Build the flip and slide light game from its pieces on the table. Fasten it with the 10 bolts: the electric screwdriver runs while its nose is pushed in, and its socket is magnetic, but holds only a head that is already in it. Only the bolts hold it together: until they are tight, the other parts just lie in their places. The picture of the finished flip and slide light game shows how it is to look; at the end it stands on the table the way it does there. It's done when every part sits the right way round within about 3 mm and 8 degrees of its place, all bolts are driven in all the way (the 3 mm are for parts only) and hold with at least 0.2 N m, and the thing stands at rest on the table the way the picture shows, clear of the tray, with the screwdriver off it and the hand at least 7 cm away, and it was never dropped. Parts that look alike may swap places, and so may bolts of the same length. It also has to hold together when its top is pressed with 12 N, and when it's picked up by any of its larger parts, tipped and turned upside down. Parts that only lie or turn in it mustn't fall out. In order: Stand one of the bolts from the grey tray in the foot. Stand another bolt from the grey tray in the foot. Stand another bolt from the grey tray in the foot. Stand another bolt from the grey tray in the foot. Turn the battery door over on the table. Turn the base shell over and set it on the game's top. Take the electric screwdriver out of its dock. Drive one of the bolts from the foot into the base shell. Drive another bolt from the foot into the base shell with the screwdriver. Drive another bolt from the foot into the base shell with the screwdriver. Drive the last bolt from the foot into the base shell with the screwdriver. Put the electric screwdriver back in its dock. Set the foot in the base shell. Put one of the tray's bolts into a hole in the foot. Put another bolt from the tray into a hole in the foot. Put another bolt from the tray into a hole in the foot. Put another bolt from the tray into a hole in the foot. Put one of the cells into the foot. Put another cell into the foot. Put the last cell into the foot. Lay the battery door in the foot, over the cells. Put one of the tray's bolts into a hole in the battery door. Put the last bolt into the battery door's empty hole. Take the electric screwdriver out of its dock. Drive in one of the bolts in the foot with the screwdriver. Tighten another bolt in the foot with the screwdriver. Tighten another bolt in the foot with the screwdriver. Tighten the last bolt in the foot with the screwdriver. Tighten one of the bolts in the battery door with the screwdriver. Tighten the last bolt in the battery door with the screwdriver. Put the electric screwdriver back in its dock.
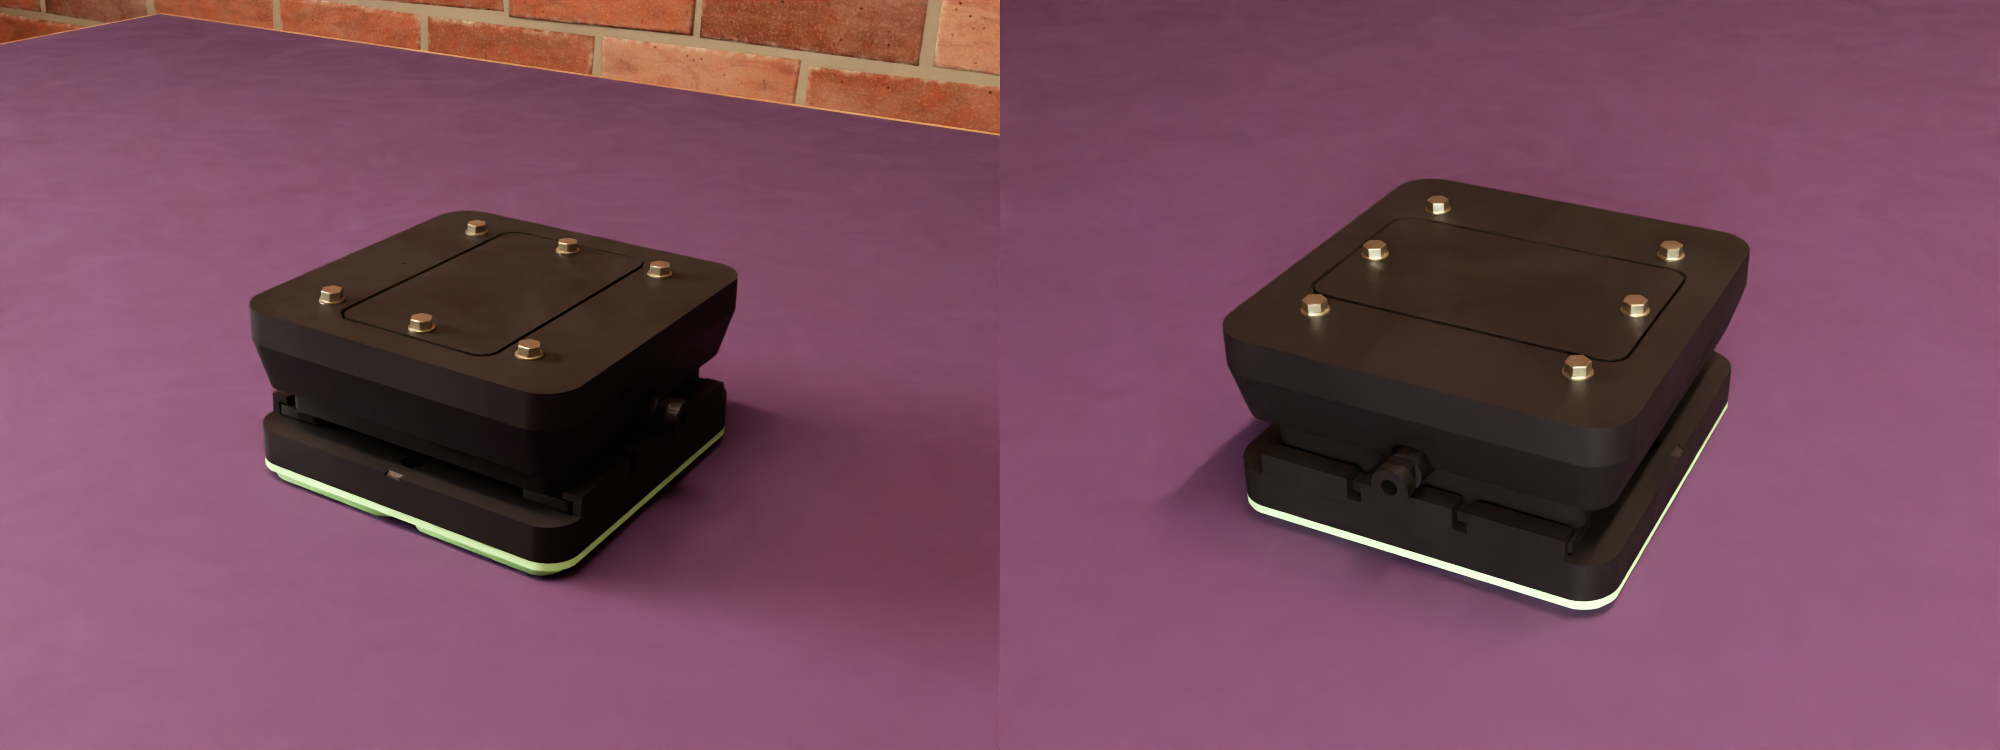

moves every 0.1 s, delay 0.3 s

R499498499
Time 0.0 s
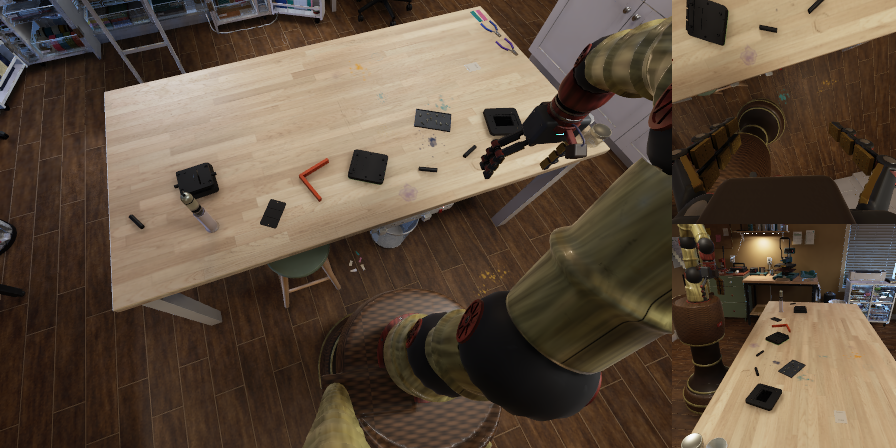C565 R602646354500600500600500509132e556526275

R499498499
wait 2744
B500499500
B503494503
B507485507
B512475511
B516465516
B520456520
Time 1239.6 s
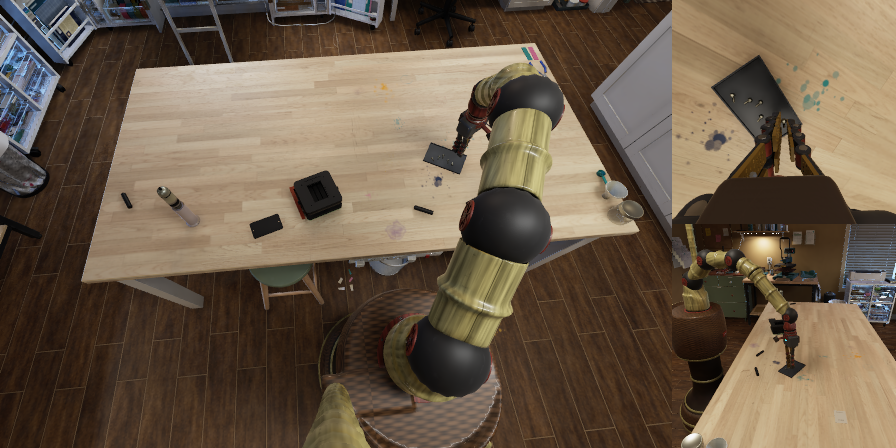C565 R611720429511599507583487554008e574587343

R448488485499519502500
R447491485498520502500
R445494485498520502500
R445495487499519502500
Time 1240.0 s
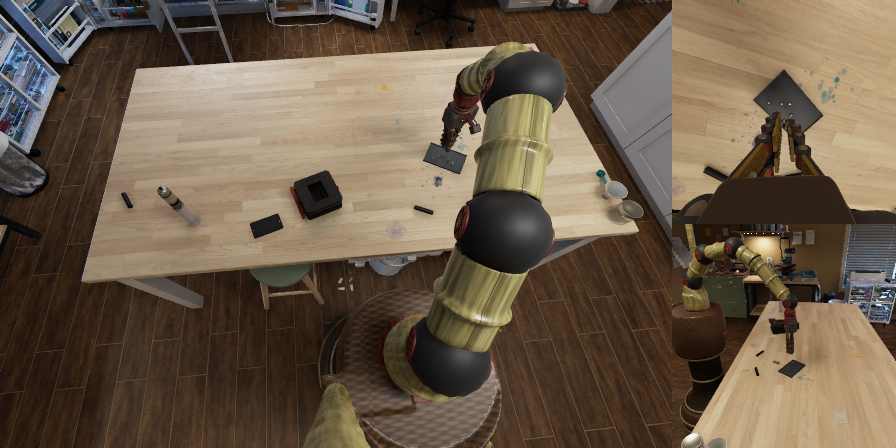C565 R592710425511599504593488534008e564576340

R445497486500519502500
R446499485500520502500
R445499486500520502500
R445499486500519502500
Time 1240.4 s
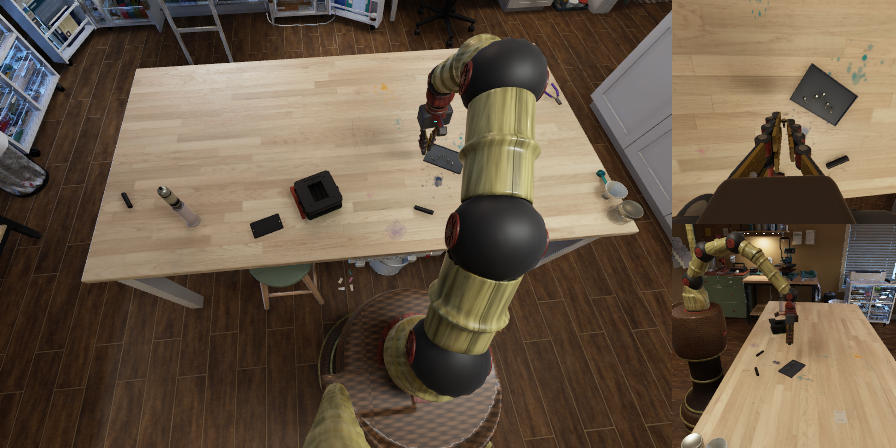C565 R570708419510600500599490507008e553571338

R444499486500519502500
R445499485500520502500
R446498487500520502500
R446497487500519502500
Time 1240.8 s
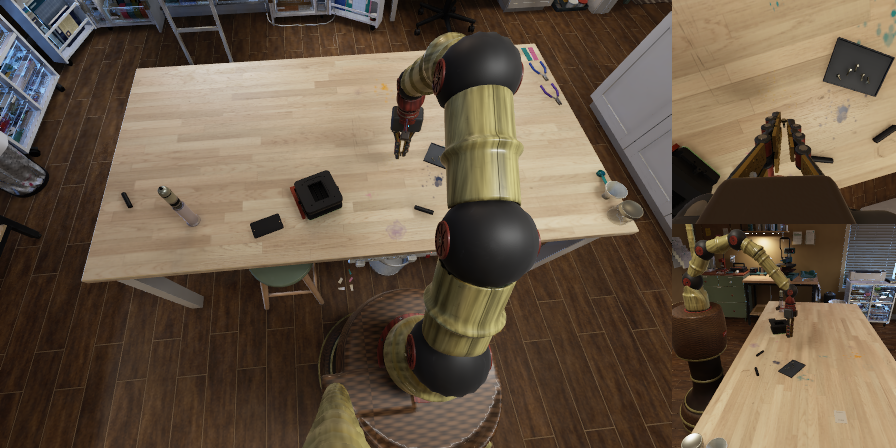C565 R551708415508600499598492483008e544569336

R447497488500519502500
R447497488501519502500
R447498487501520502500
R447498486501520502500
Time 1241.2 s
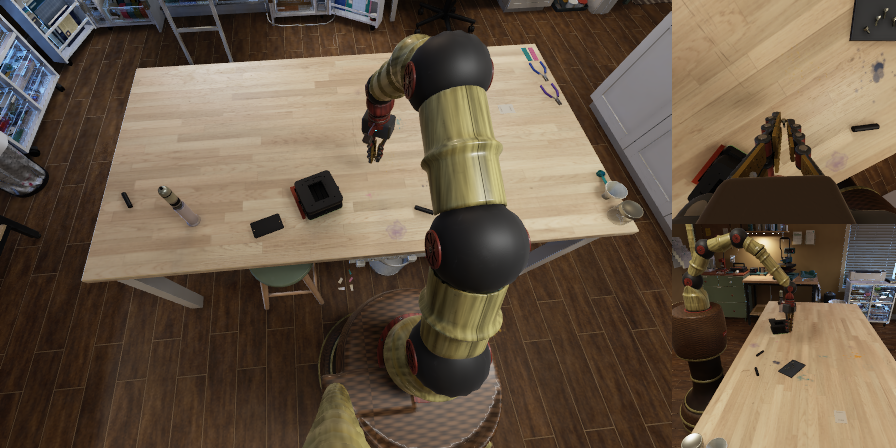C565 R525708409506600497588493453008e531567333

R447499487501519502500
R447500487501519502500
R448500486501520502500
R450501487501519502500
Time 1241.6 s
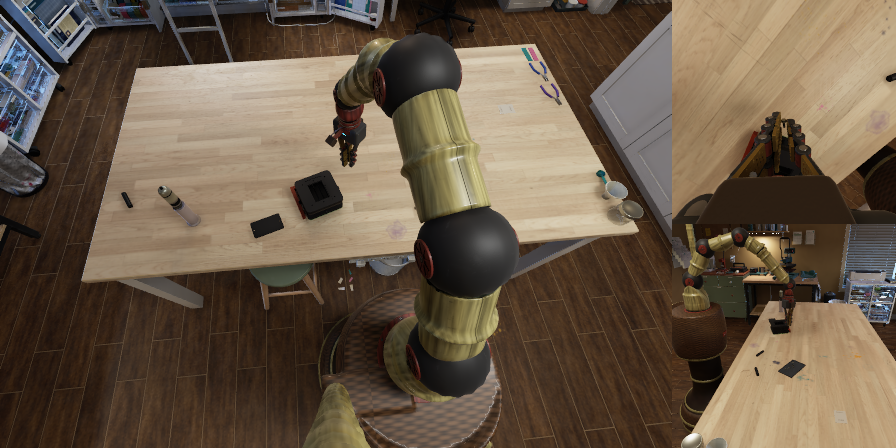C565 R503708404504600498572495430008e521567331

R455503488501517502500
R465505491501513502500
R482505494501507501500
R495504497
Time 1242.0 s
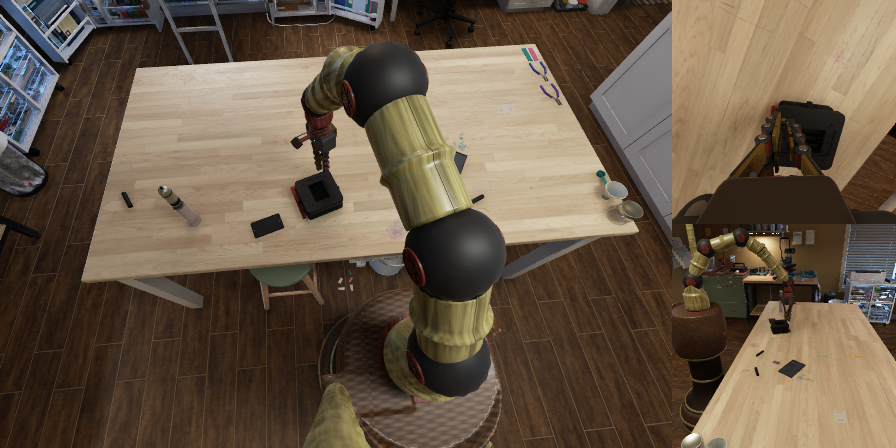C565 R484708400503600498553497415008e513567329

R501502498
R501501499500500501500
R500501499
R500501499
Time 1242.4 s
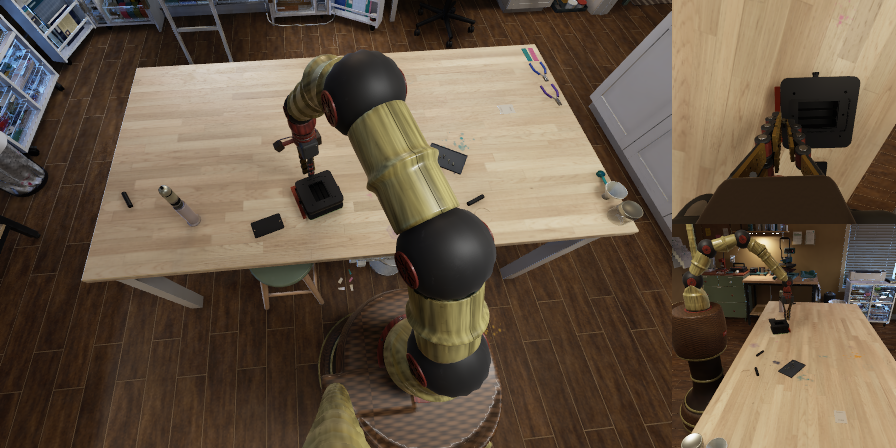C565 R475711398502600499542498409008e508569328

hold
hold
hold
hold
